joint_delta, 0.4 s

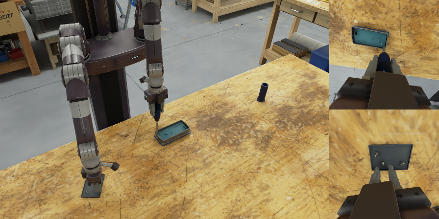R joints 17 83 6 53 0 37 97, 546 -335 791, -1 1 -100, -92 40 1, 26. L joints -24 45 10 105 -1 21 25, 416 30 936, 0 1 -100, -1 -100 -1, 37. Torso joints 802. Base. Camera 1256 -453 1767, -65 41 -65, 53 85 0

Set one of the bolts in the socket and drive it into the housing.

R500500499500500501500500 L501505504501505486494490 B500500500
